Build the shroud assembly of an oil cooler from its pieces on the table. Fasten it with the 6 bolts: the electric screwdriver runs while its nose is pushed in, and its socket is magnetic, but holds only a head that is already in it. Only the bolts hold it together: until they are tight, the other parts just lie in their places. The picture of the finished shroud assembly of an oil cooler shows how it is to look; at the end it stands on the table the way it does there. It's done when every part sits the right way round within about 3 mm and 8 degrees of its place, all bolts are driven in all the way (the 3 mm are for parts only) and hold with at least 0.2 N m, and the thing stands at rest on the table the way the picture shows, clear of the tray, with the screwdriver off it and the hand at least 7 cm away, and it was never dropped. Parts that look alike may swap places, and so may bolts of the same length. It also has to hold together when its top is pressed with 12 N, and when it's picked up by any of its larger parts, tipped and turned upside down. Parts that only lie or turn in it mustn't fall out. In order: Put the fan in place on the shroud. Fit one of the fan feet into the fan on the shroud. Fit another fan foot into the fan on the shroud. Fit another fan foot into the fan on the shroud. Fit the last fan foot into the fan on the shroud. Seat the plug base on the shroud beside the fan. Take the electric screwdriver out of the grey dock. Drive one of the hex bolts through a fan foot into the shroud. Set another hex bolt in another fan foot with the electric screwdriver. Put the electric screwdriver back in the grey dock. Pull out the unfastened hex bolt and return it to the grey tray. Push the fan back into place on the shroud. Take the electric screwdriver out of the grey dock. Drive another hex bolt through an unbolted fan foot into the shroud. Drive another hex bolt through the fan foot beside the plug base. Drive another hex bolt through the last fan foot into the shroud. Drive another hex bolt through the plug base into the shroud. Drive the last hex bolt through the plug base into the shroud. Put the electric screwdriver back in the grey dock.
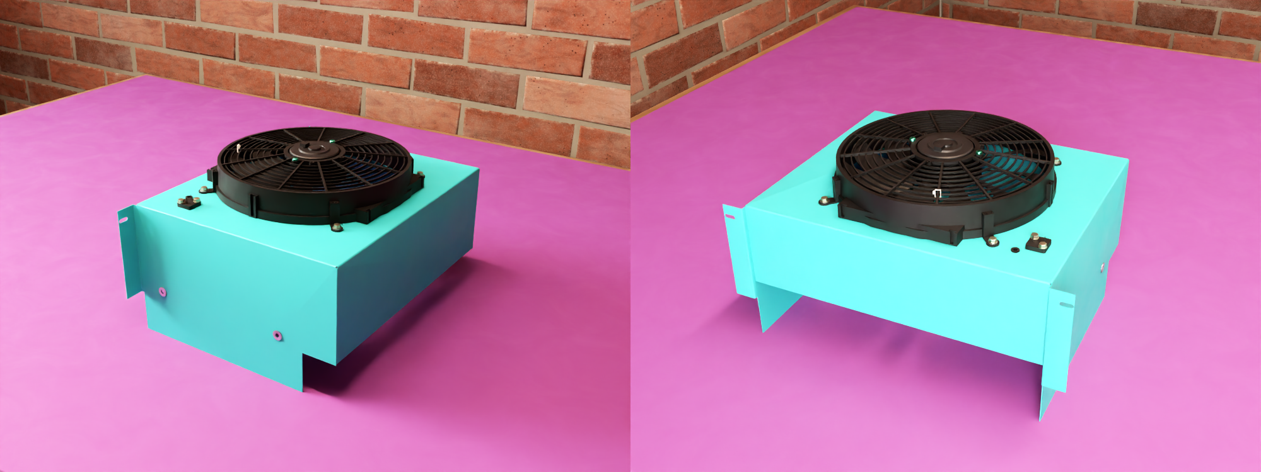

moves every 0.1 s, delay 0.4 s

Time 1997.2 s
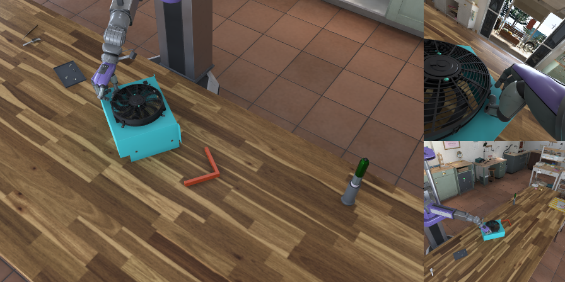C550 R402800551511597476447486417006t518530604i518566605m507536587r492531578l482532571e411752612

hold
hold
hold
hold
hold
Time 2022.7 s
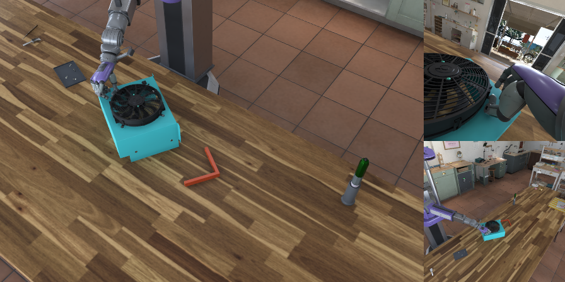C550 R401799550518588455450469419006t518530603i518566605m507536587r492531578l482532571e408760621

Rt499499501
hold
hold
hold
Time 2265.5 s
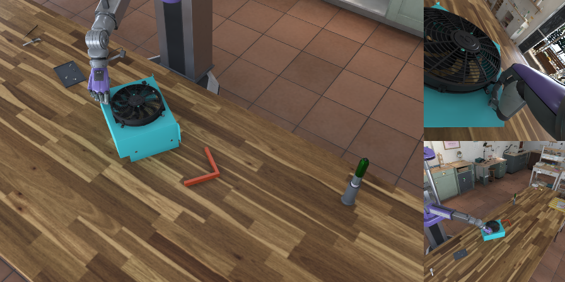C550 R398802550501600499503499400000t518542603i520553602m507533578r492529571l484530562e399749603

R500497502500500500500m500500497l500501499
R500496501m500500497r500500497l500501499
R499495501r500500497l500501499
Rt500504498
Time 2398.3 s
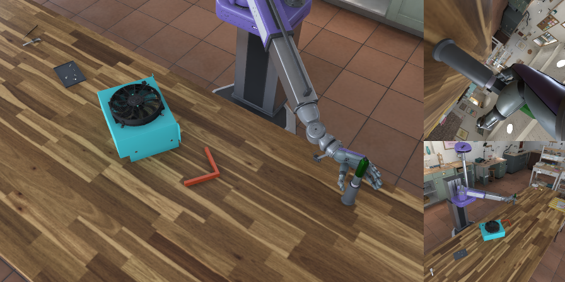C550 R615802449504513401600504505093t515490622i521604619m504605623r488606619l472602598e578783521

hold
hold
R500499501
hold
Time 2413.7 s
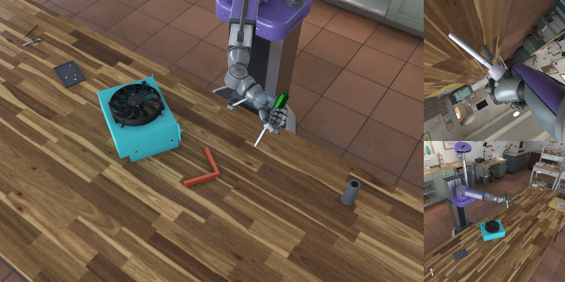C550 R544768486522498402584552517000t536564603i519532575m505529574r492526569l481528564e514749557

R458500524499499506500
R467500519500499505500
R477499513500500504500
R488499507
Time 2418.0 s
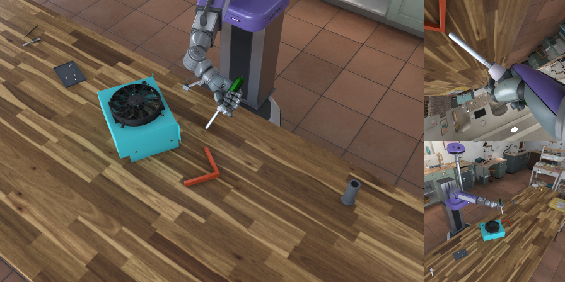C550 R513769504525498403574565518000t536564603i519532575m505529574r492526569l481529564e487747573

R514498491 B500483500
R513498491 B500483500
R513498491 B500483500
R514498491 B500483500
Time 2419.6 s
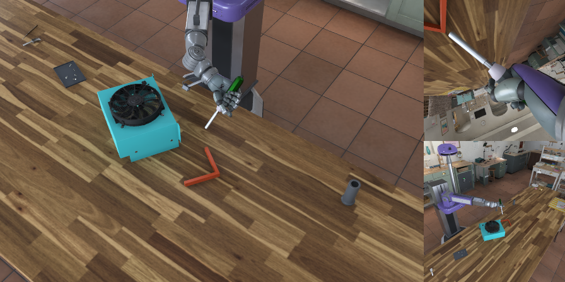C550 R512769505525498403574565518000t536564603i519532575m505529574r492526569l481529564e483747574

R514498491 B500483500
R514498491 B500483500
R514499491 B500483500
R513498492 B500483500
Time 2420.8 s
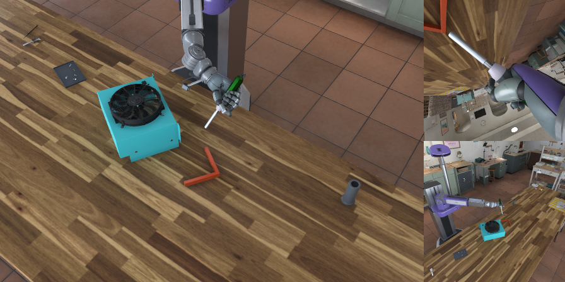C550 R512769505525498403574565518000t536564603i519532575m505529574r492526569l481529564e480747574

R511498494 B500485500
R512499493 B500486500
R511498493 B500486500
R511498493 B500487500
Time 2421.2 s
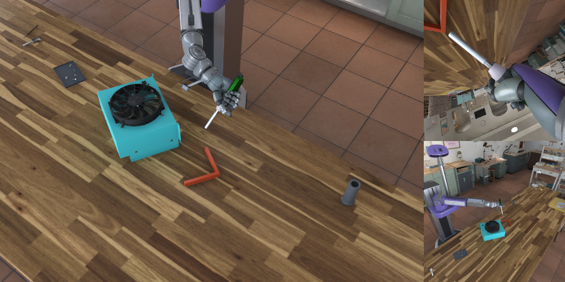C550 R512769505525498403574565518000t536564603i519532575m505529574r492526569l481529564e479747574

R510498494l502500492 B500487500
R510498494 B500487500
R509498494 B500488500
R509498495 B500489500
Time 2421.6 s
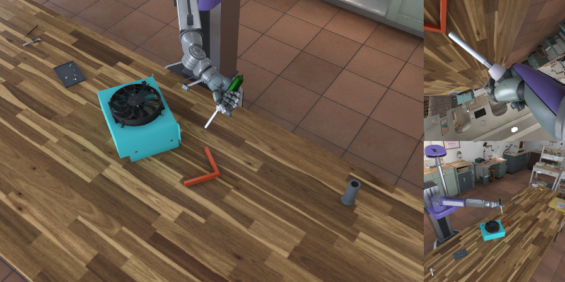C550 R512769505525498403574565518000t536564603i519532575m505529574r492526569l481529564e478747574

R509499494 B500489500
R508498495 B500489500
R508498496 B500490500
R508498496l501501492 B500490500
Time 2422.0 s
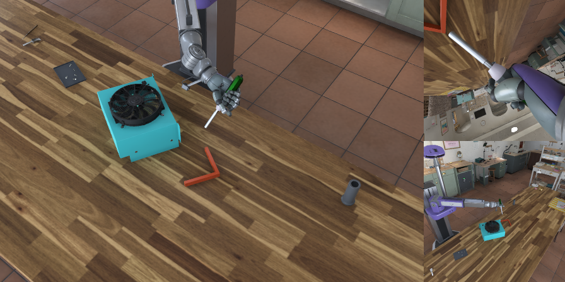C550 R512769505525498403574565518000t536564603i519532575m505529574r492526569l481528564e478747574

R508498496 B500491500
R506498496 B500492500
R506499496 B500492500
R505498497 B500492500
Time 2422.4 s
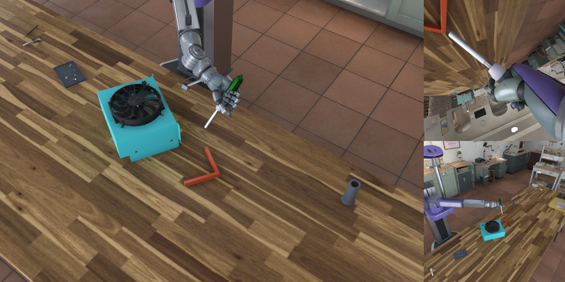C550 R512769505525498403574565518000t536564603i519532575m505529574r492526569l481528564e477748574

R505497498l502501492 B500493500
R505498497 B500494500
R505498497 B500494500
R504498499 B500495500
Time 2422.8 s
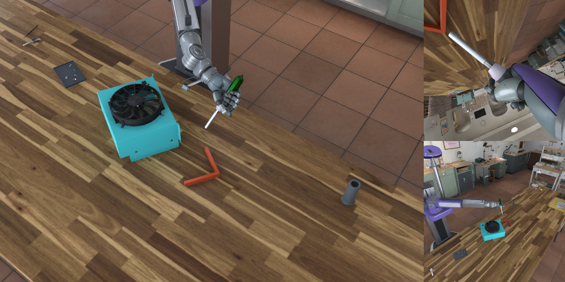C550 R512769505525498403574565518000t536564603i519532575m505529574r492526569l481528564e477748574

R503498500 B500495500
R503499499 B500496500
R502498499 B500497500
R502498499 B500497500
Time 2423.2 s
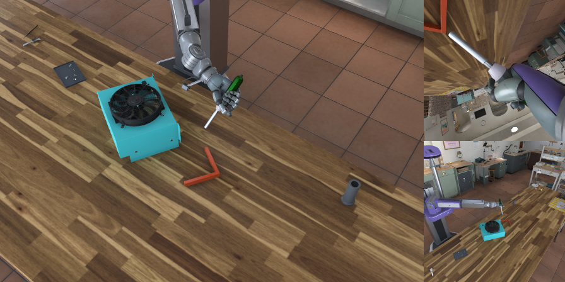C550 R512769505525498403574565518000t536564603i519532575m505529574r492526569l481529564e476747574

R502498500
B500499500
hold
R500498501
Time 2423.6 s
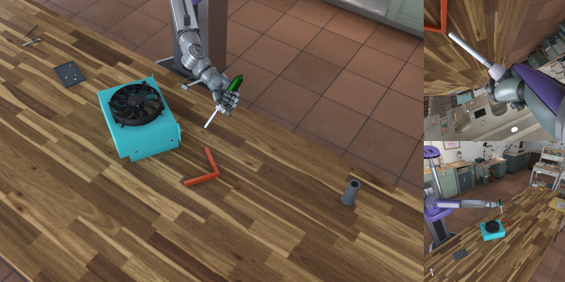C550 R512769505525498403574565518000t536564603i519532575m505529574r492526569l481529564e476748574

hold
hold
hold
hold
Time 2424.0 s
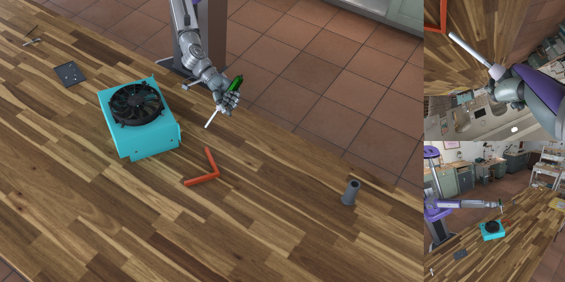C550 R512769505525498403574565518000t536564603i519532575m505529574r492526569l481529564e476748574

hold
hold
Rl501501493
hold
hold
R500498501500500500500
Rl502501492
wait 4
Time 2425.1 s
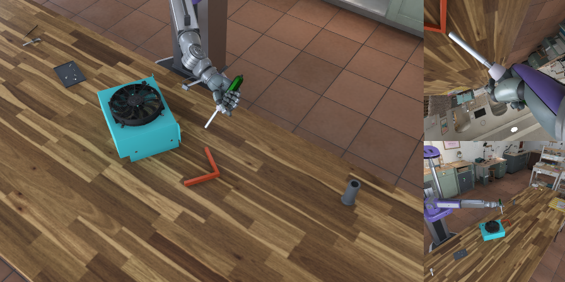C550 R512769505525497403574565517000t536564603i519532575m505529574r492526569l481529564e476748574

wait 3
R500498502502501496500
R501497503504503491500
R502497504507505487500l502500492
R503497504508505484500
R503496504508505483500
R502496504508505483500
R503496504509505483500
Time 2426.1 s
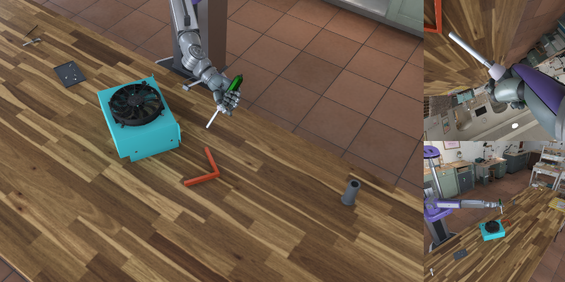C550 R512769505522499403580558518000t536564603i519532575m505529574r492526569l481529564e476749575

R502497504509505483500
R502497504508506483500
R502497504508505483500
R503497504509505483500
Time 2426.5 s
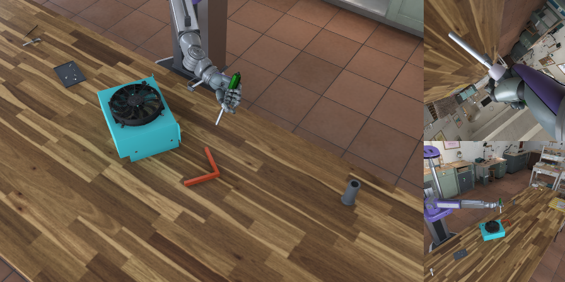C550 R514768506515506401592534516000t536564603i519532575m505529574r492526569l481529564e477750577

R502497504509505484500
R502496504508505484500
R502496503508505483500
R503496503509505483500
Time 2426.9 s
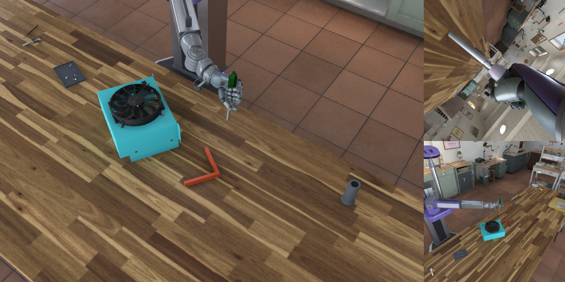C550 R515768507510515402599508512000t536564603i519532575m505529574r492526569l481529564e478752578

R503496503509505483500
R503496504508506483500
R502496504508506483500
R502496504509506484500
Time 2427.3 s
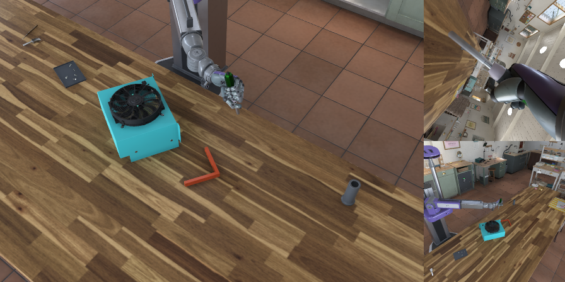C550 R516768508508525403598482504000t536564603i519532575m505529574r492526569l481529564e479754580

R502496504509506484500
R502496504509506484500
R502497504510506484500
R502497503510506484500
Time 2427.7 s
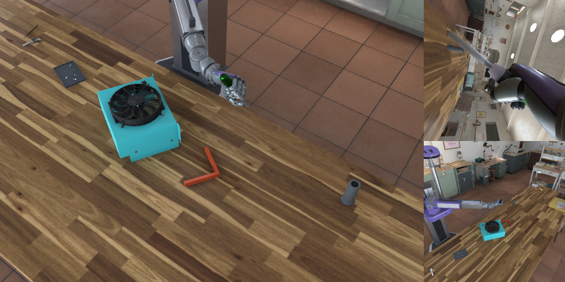C550 R517767509507534406591459492000t536564603i519532575m505529574r492526569l481529564e481755582

R503496503510506485500
R503496504511507485500l502501493
R502496504511508485500
R502496504510508486500
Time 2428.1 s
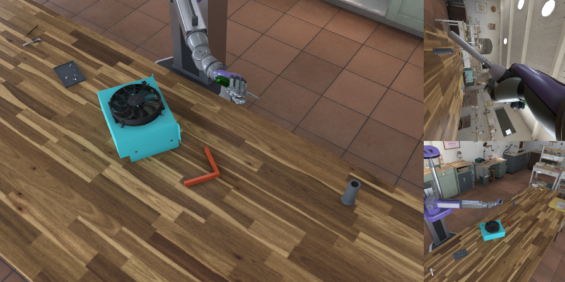C550 R518767510509545411577441478000t536564603i519532575m505529574r492526569l481528564e484755585

R502496504510508485500
R502497504510508485500
R502498503510509485500
R502498503509509486500
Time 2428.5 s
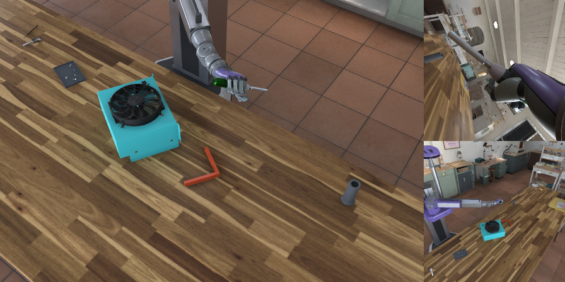C550 R519766511512556418560430461000t536564603i519532575m505529574r492526569l481529564e488753587

R502498504509509485500
R502498505509509485500
R503498505508510485500
R503498504507510485500
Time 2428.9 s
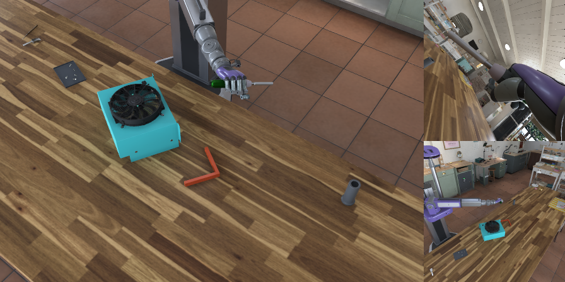C550 R520766512516564425538425445000t536564603i519532575m505529574r492526569l481529564e492751589

R502498504507510485500
R502499504507510484500
R502499504507510484500
R502498504506510485500
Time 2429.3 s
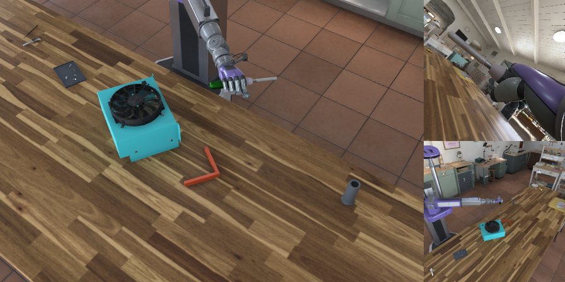C550 R521766514521568430513427433000t536564603i519532575m505529574r492526569l481529564e496749591

R502498504506509485500
R502498504506509484500
R502498504506509483500l502501493
R501498504507509483500
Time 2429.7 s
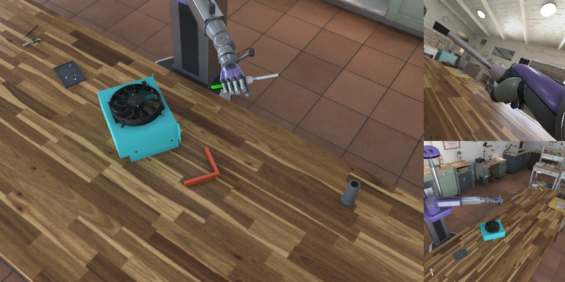C550 R522766515528569433486434426000t536564603i519532575m505529574r492526569l481529564e501748593

R501498504507509484500
R501499504507508484500
R502499504507507484500
R501498504507507483500
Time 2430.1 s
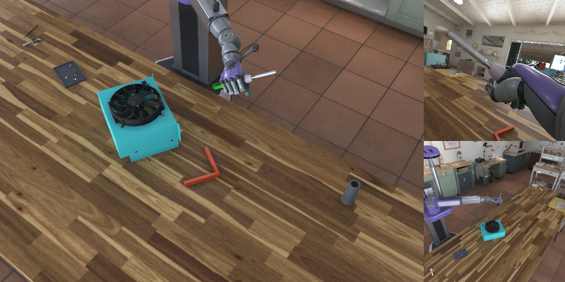C550 R523766516536567435462447425000t536564603i519532575m505529574r492526569l481529564e504746594

R502498504507507483500
R502499504507507484500
R502499504507507484500
R501499504507507483500
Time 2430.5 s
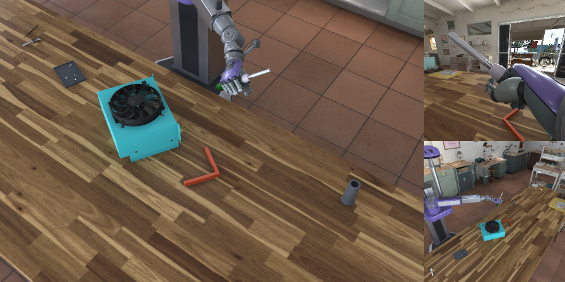C550 R524766517544563436442466426000t536564603i519532575m505529574r492526569l481529564e506744594

R501499504508507483500
R501499504508507484500
R502498504507507483500
R501498504507506483500
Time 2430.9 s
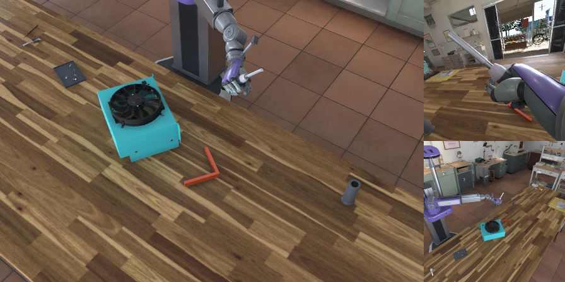C550 R526766519553557437429489431000t536564603i519532575m505529574r492526569l481529564e507742594

R501499504507506483500
R501499504508507484500
R502499504508507484500
R502499504508507484500
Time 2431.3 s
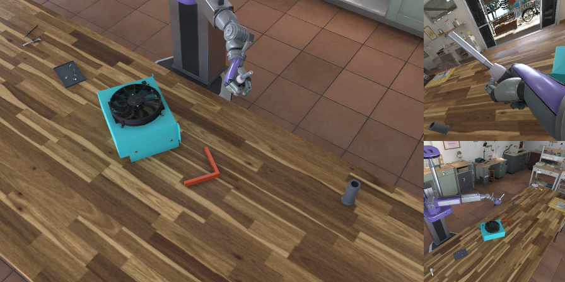C550 R527766520560548436423515438000t536564603i519532575m505529574r492526569l481529564e507739594

R502499505508507484500
R502499505508507484500
R502499505508506484500
R502499504508506483500
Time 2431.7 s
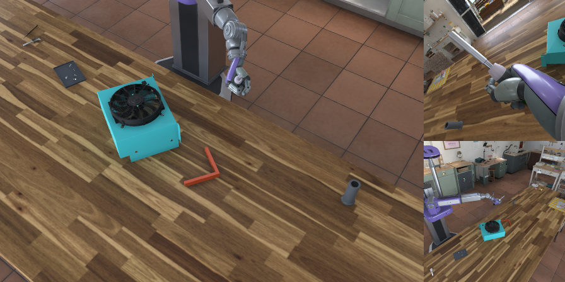C550 R528766521564539434424540449000t536564603i519532575m505529574r492526569l481529564e507737593

R502499504508507483500
R503499504508507484500
R503499505508507484500
R502498505508507484500
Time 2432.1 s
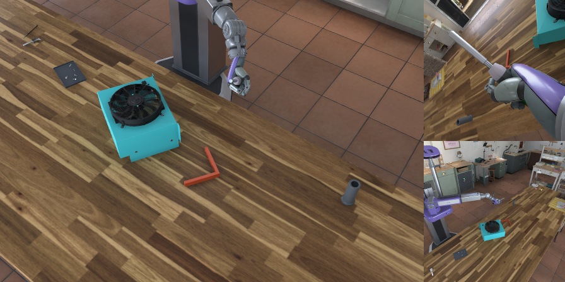C550 R529766523566530432432563462000t536564603i519532575m505529574r492526569l481529564e506736593

R502498504508506485500
R502499503507505487500
R501499503505504491500
R500498502503502495500
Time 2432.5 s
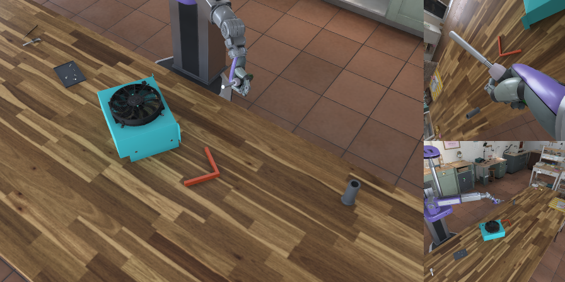C550 R531766524565522427447581476000t536564603i519532575m505529574r492526569l481529564e505735593

hold
hold
Rl502500493
hold
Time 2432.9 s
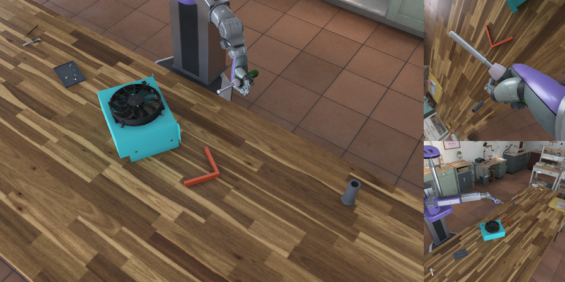C550 R532766525563517424460591487000t536564603i519532575m505529574r492526569l481529564e504734592

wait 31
Rl502499493
hold
Rl502500493
hold
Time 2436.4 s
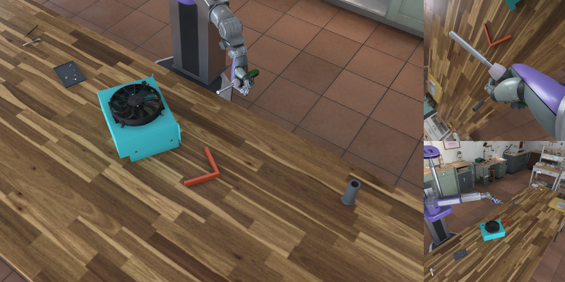C550 R532766525563516424461591487000t536564603i519532575m505529574r492526569l481529564e503734592

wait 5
Rl502501493
hold
hold
hold
hold
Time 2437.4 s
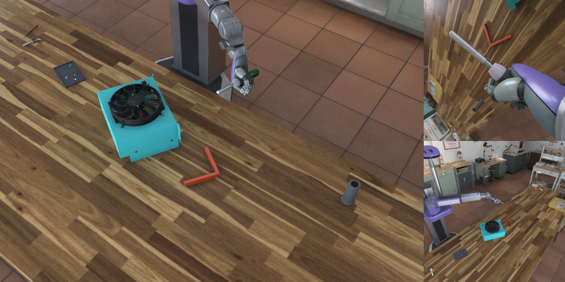C550 R532766525563516424461591487000t536564603i519532575m505529574r492526569l481528564e503734592

hold
hold
hold
Rl502501493
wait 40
R497498502501498502500
R492496505502495504500
R482495510503492507500
R469497518505489510500
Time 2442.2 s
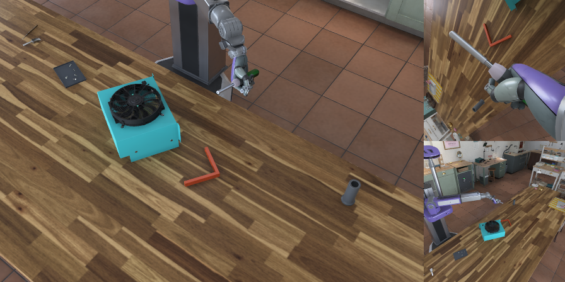C550 R532766525563516424461591487000t536564603i519532575m505529574r492526569l481529564e503734592

R459501524506488511500
R456504525505489510500
R455506525505490509500
R455507526505491509500
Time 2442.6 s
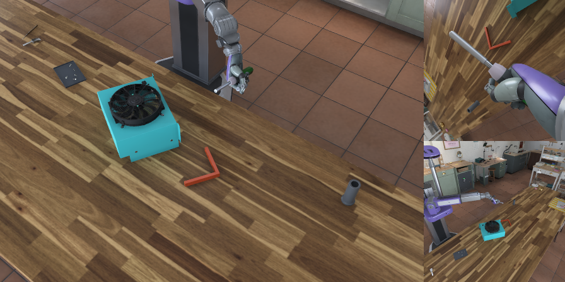C550 R525766529569525432454588486000t536564603i519532575m505529574r492526569l481529564e496731593

R455508526505492508500
R455509526505492508500
R455509526505492508500
R454509526505492508500
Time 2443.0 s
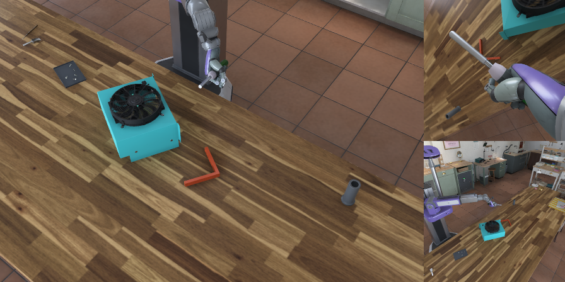C550 R507769540574539445445582485000t536564603i519532575m505529574r492526569l481529564e480729599

R454509527506492508500
R454509527506492507500
R455509526505493507500
R455510526505493507500
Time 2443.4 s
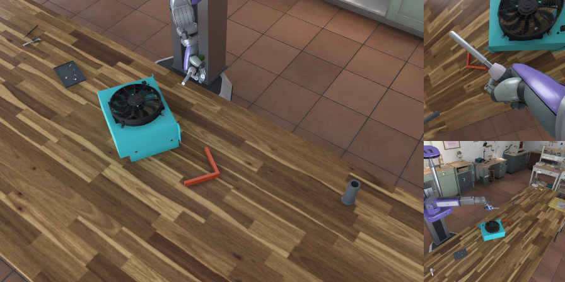C550 R488774551575550456439577483000t536564603i519532575m505529574r492526569l481529564e465730606

R455510526505493507500
R455510525505493507500
R454510525505492507500
R455509526505492507500
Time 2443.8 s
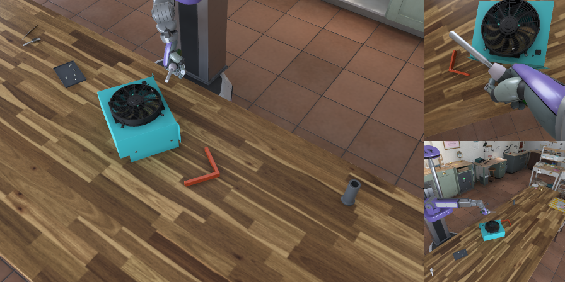C550 R470779563574559468434573481000t536564603i519532575m505529574r492526569l481529564e450731612

R455509526505493507500
R456509526506493507500
R455509526506493506500
R455509526505492506500
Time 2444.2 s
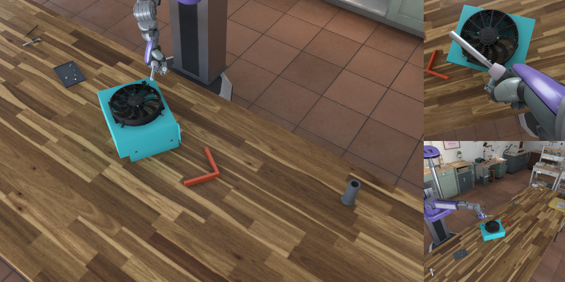C550 R451783573572567481430568478000t536564603i519532575m505529574r492526569l481529564e436732617

R455510526505492506500l502501494
R455510527506493506500
R456509526506493506500
R455509526506493506500l502501493
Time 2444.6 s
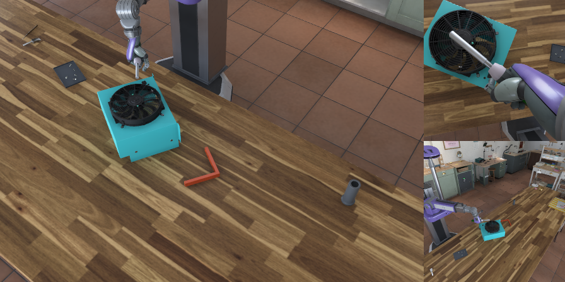C550 R433788584568573493428564475000t536564603i519532575m505529574r492526569l481529564e423734623

R454510527506492506500
R456510526506492506500
R456510526506492506500
R456510526506493506500
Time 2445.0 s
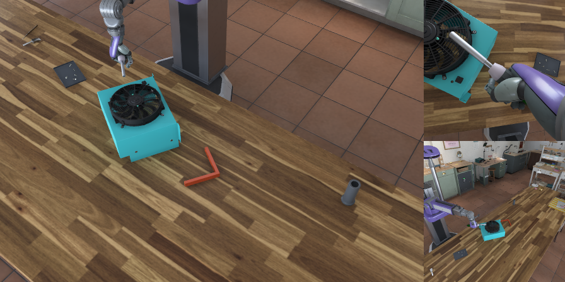C550 R414793596562578506426561473000t536564603i519532575m505529574r492526569l481529565e410737627

R456510526506493505500l502500493
R456510526506492505500
R455510526506492505500
R456510526506492505500
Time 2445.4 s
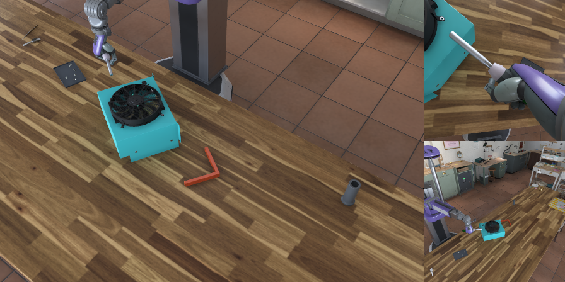C550 R396797607556581519425559469000t536564603i519532575m505529574r492526569l481529564e398740632

R455511526506492505500
R456511525506492505500
R456511525507492505500
R456511525507491505500
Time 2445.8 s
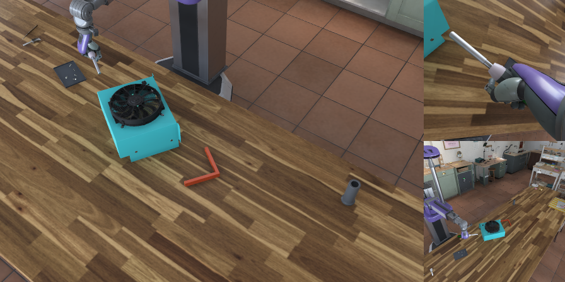C550 R377802618548582532426557466000t536564603i519532575m505529574r492526569l481529564e385743636

R456511526507491505500
R456512526507490505500
R457513525507490504500
R457514524508490504500
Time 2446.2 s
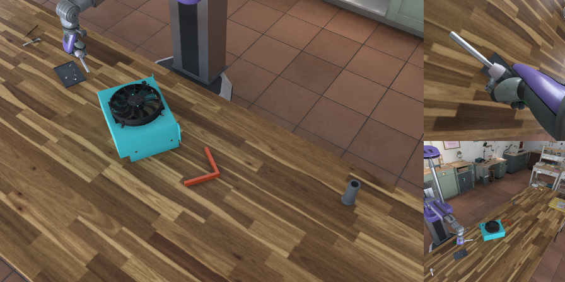C550 R359807629540580545427557462000t536564603i519532575m505529574r492526569l481529564e373748639

R458516524508489504500
R460519523508487504500
R466520520508487503500
R477518514507489502500
